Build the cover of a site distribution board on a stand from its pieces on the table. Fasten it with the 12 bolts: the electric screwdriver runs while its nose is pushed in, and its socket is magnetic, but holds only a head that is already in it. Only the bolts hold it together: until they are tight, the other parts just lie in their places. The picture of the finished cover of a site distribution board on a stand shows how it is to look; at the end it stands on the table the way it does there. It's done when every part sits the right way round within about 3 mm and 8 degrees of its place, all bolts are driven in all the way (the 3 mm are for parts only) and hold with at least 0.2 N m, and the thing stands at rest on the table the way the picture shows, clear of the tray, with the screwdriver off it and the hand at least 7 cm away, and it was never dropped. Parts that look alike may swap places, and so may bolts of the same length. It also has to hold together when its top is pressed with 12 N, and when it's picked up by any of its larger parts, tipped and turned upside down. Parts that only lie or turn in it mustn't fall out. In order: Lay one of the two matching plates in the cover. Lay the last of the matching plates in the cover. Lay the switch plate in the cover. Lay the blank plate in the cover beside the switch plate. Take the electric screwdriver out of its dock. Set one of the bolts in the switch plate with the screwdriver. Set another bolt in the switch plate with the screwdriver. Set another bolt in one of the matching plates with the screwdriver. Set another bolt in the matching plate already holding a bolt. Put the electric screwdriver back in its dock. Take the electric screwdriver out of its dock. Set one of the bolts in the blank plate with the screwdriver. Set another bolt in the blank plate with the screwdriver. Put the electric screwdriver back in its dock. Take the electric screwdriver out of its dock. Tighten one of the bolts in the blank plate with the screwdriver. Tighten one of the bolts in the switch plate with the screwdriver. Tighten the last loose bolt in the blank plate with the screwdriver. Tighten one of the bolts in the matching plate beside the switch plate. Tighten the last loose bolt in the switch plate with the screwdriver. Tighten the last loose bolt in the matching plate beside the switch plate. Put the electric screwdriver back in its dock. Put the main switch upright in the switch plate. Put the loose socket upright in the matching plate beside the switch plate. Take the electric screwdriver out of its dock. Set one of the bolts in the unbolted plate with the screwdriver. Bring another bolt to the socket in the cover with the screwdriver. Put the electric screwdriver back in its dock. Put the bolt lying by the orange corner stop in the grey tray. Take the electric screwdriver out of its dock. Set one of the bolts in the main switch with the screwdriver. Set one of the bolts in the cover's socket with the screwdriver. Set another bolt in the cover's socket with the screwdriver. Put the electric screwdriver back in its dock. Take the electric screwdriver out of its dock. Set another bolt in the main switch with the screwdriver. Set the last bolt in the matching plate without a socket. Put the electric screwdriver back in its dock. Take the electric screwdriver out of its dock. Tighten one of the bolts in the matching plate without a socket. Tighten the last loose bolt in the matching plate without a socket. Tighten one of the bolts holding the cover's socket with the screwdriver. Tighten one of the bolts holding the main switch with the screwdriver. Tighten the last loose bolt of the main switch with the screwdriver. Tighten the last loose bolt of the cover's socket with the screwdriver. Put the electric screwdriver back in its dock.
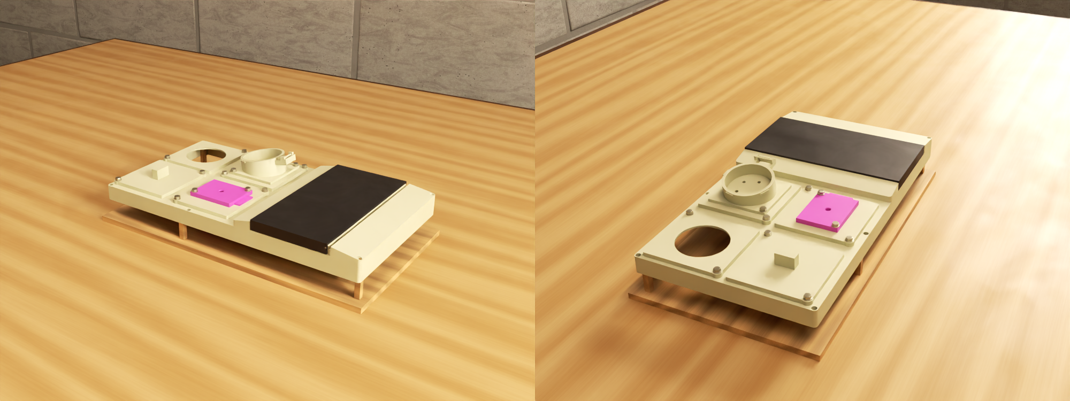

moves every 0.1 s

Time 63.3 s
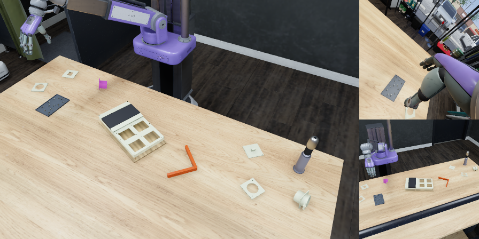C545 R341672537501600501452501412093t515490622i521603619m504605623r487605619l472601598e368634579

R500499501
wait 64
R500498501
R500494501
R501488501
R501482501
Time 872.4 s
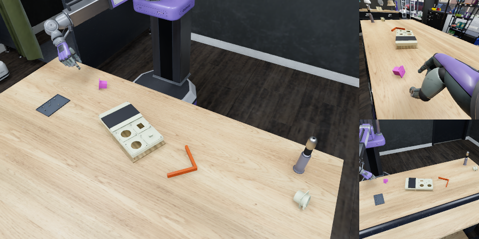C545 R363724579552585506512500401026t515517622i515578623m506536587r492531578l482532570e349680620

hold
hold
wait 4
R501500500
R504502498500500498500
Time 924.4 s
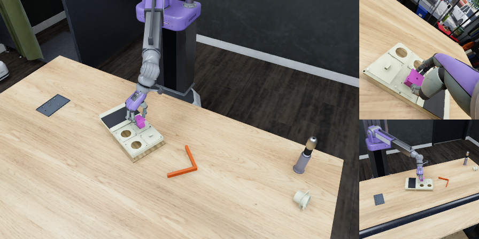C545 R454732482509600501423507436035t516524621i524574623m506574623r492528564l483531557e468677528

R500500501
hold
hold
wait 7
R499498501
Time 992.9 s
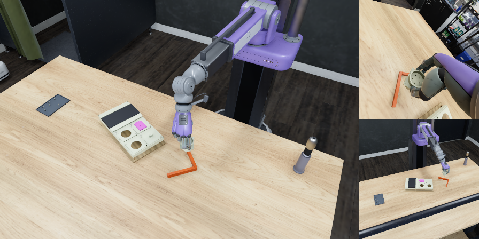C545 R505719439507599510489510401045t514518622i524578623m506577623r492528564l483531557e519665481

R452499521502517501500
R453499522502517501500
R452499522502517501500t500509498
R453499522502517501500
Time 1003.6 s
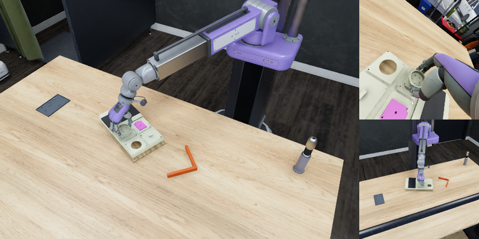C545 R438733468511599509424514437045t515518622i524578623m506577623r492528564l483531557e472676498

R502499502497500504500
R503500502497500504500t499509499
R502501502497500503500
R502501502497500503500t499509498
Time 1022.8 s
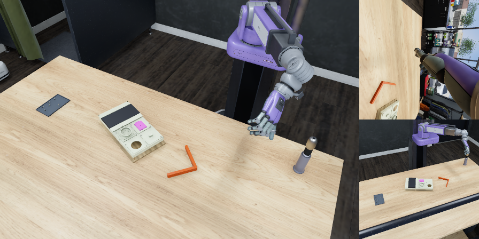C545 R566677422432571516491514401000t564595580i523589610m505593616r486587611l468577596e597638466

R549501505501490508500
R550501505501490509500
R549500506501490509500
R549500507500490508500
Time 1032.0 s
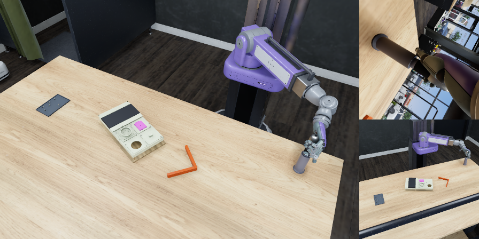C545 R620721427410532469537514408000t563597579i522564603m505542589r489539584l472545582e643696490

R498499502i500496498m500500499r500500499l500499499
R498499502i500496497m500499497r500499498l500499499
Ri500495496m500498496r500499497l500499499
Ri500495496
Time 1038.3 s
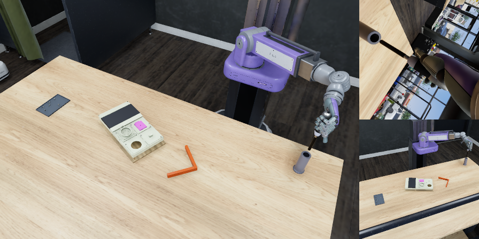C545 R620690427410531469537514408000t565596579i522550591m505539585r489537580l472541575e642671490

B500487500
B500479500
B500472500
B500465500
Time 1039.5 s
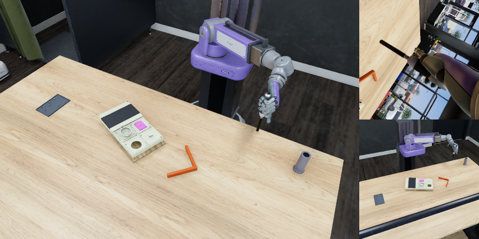C545 R569690455410531469537514408000t565596579i522550591m505539585r489537580l472541575e592671518

B500428499
B500427499
Rr500499496 B499429499
B499430500
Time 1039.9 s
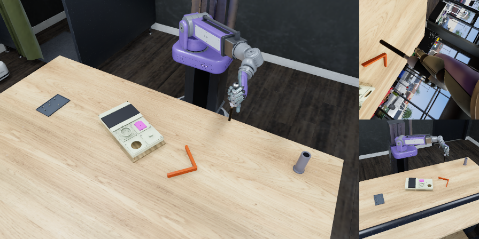C545 R541690470410531469536514408000t565596579i522550591m505539584r489537580l472541575e565671533

B500431500
B500433499
B499438499
B499441499
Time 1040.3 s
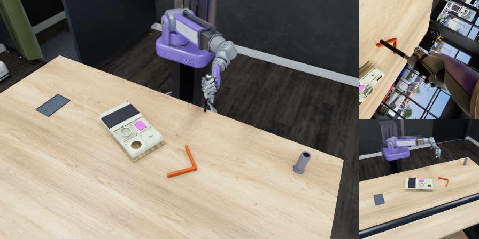C545 R516690484410531470536514408000t565596579i522550591m505539584r489537580l472541575e539671547

B500447499
B500453500
B500458500
B500465500
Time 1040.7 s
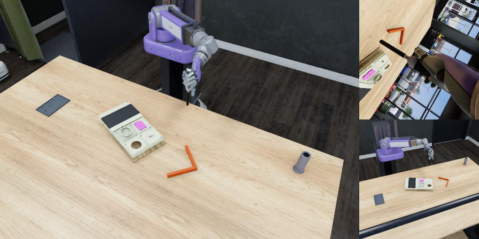C545 R497690494410531470536514408000t565596579i522550591m505539584r489537580l472541575e521671557

B500472500
B499479500
B499486499
hold
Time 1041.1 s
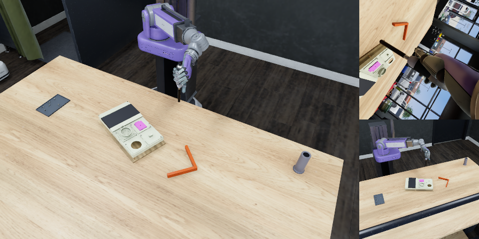C545 R488690499410531470536514408000t565596579i522550591m505539584r489537580l472541575e512671562

hold
hold
hold
hold
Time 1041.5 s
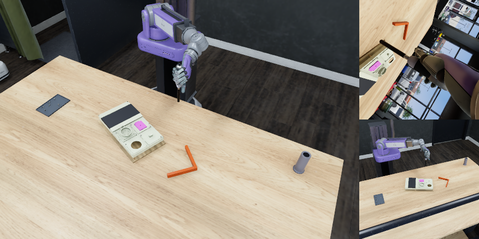C545 R488690499410531470536514408000t565596579i522550591m505539584r489537580l472541575e512671562

hold
hold
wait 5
R499497501
R497496500
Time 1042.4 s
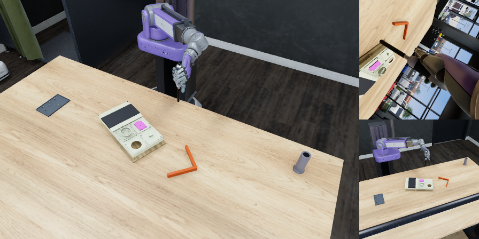C545 R488690499410531470536514408000t565596579i522550591m505539584r489537580l472541575e512671562

R491496498501501499500
R484496496502502499500
R474495494502503499500
R465495491502504499500
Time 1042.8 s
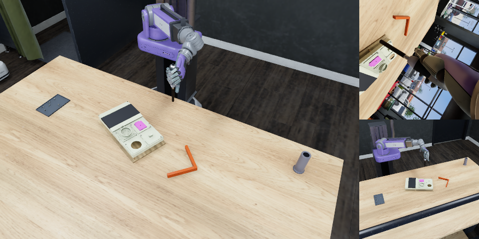C545 R480688497409533474533516407000t565596579i522550591m505539584r489537580l472541575e508669559

R457496489501505499500
R452497489500506499500
R449499490500507499500
R449500492500508500500
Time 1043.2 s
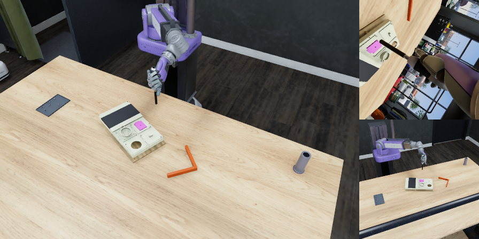C545 R459688492408534483524517404000t565596579i522550591m505539584r489537580l472541575e494668552

R448502495500508500500
R448504497500507500500
R449507499500507500500
R451509499499507500500
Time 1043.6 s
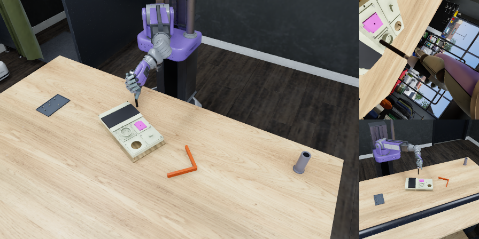C545 R437691491406534493513517402000t565596579i522549591m505539584r489537580l472541575e479670546

R450510501499507500500
R448511504500507500500
R449512506500506500500
R450512507500506500500
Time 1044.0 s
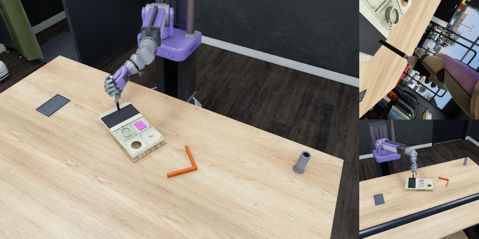C545 R415696492406533502503517402000t565596579i522549591m505539584r489537580l472541575e464674543

R449511508500507499500
R449510509500507499500
R450509511500507500500
R451508513499507500500
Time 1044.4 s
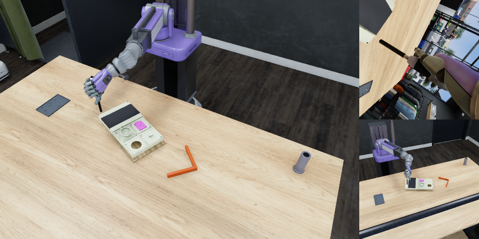C545 R394701496407533513493517402000t565596579i522549591m505539584r489537580l472541575e448678542

R452508514499507500500i500497496
R452508516500506499500
R452508519500506499500
R451507523500507500500
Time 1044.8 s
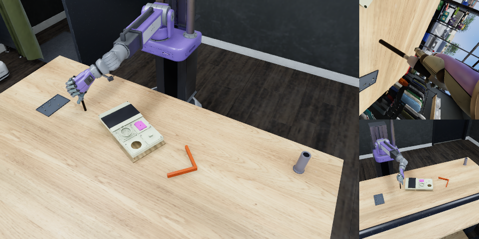C545 R373705504408534522483517403000t565596579i522549590m505539584r489536580l472541575e432681544

R451506524500507500500r500499496
R451505524500507500500
R452506523499507500500
R454508523499506499500
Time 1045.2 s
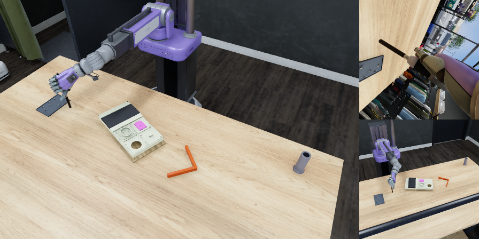C545 R352709514411534531473517405000t565596579i522549590m505538584r489536580l472541575e416684547

R459509520500505499500
R464509517500504500500
R472510512
R481511507500501500500
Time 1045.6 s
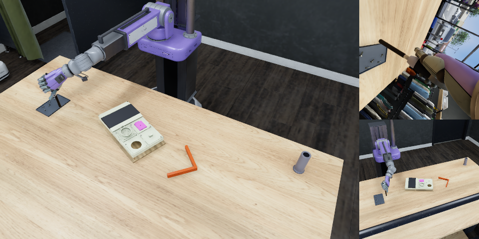C545 R338713520413534535469517407000t565595579i522548590m505538584r489536580l472541575e403688550

R491508503
R497504501
R499502501
R500500501
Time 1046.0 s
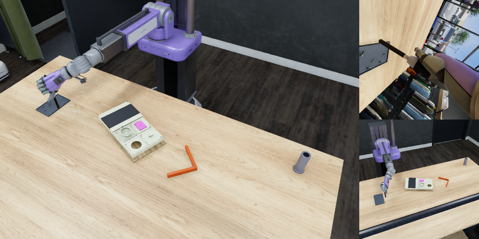C545 R336716520413533536469517407000t565595579i522548590m505538584r489536580l472541575e401691550

R500499501499500499500
R501498501
hold
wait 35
R500499502
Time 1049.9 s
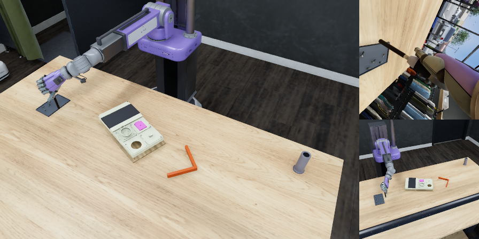C545 R336716520413534535469517407000t565595579i522548590m505538584r489536580l472541575e401690550

R499500506
R498501511
R497502519
R496504524
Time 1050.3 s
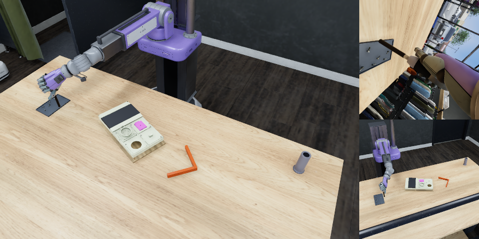C545 R335717526413534535469517406000t565596579i522548590m505538584r489536580l472541575e400691554

R496507526
R496509523
R498508515
R499506508
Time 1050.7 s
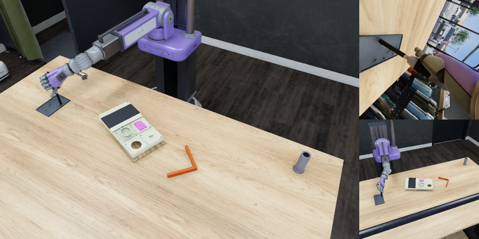C545 R334721534413534535469517406000t565595579i522548590m505538584r489536580l472541575e400695563

R500503504
hold
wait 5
R500499501
R500500501
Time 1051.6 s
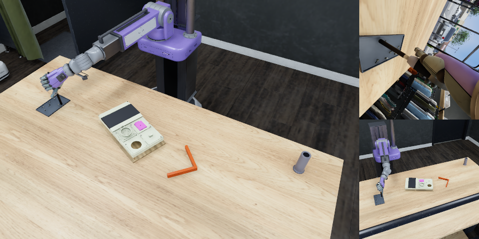C545 R334722534413534535469517407000t565595579i522548590m505538584r489536580l472541575e399695563

hold
hold
hold
hold
hold
hold
R500499501
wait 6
R500500501
hold
hold
Rl500499498
hold
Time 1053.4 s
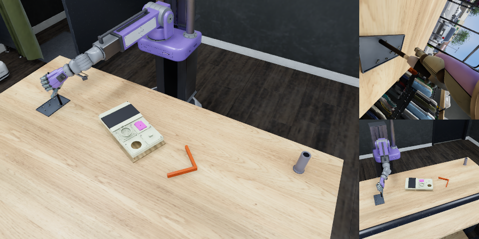C545 R334722534413535535469517406000t565596579i522548590m505538584r489536580l472540574e399696563

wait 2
R501498500
R501494499500501500500
R501490496500502501500
R502488491500502501500
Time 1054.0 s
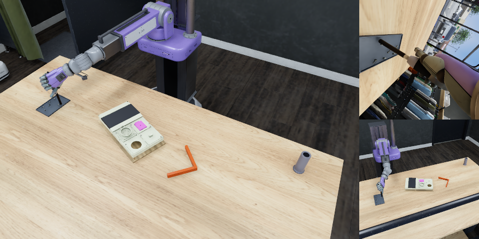C545 R334720533413534537467516407000t565596579i522548590m505538584r489536580l472540574e400695562

R502490489500502501500
R503492490499503501500
R502495494
R501497498
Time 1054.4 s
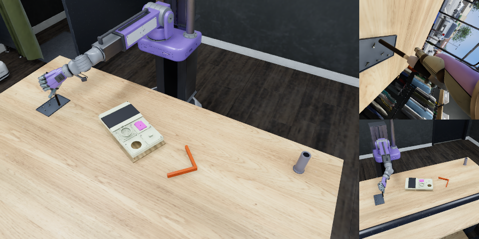C545 R335718529414533539464515408000t565596579i522548590m505538584r489536580l472540574e401693556

hold
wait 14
R500499501500500499500
R498500504
R496501507
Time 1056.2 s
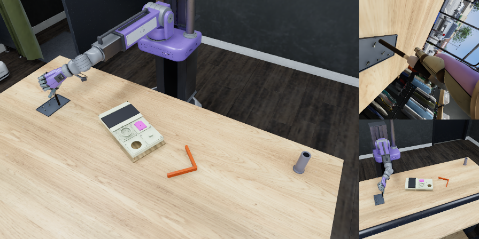C545 R334718530414533539464516408000t565596579i522548590m505538584r489536580l472540574e400693557

R494503510
R493504511
R494503509
R496502507
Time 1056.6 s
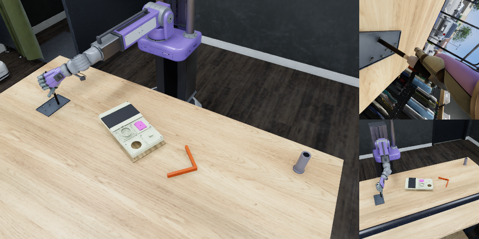C545 R331720534414533539464516408000t565596579i522548590m505538584r489536579l472540574e398694560

R498501504
R499501502
R500501501
hold
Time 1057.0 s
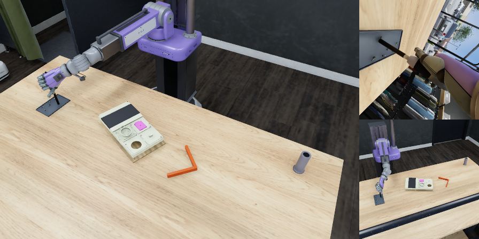C545 R331721534414533539464516408000t565596579i522548590m505538584r489536579l472540574e398695561

R501500500
hold
hold
Rm500499495
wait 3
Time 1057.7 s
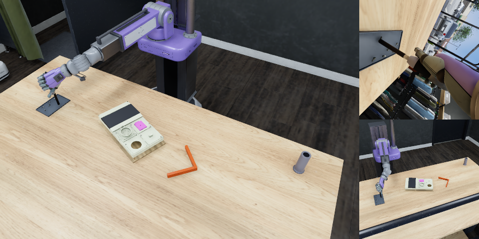C545 R331721534414533539464516408000t565596579i522548590m505538584r489536579l472540574e398695561

R498500498500505500500
R496501493500511500500
R495501489500514500500i500498496
R496500488500516500500i500498496m500499495
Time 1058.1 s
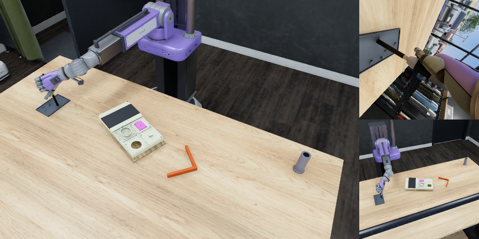C545 R330721531421533552451516415000t565595579i522547589m505538584r489536579l472540574e396696552

R497500488500516500500
R497500488500516501500i500498496
R498500488500516501500m500499495r500499496
R498500488500516501500i500498496
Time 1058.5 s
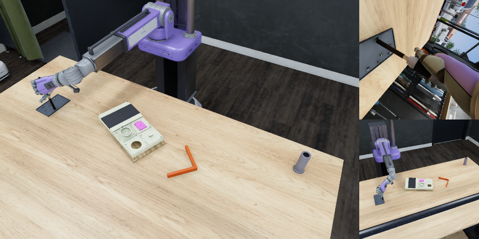C545 R329721527435533569432517428000t565595579i522547589m505538583r489536579l472540574e393695537

R498500489500516501500
R499500489500516501500
R500500490500512500500i500498496
R500500492
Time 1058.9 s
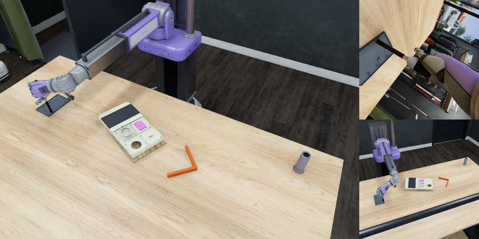C545 R329721523449533580420517442000t565595579i522547589m505538583r489536579l472540574e389696523

R501500494
R501500495
R501499496
R501500497499500500500
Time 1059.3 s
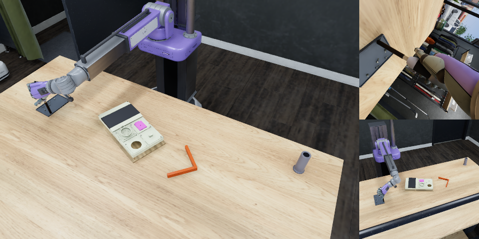C545 R329721521450532580420517443000t565595580i522547589m505538584r489536579l472540574e389696520

R501499497
R501498498
R501497499
R501497500
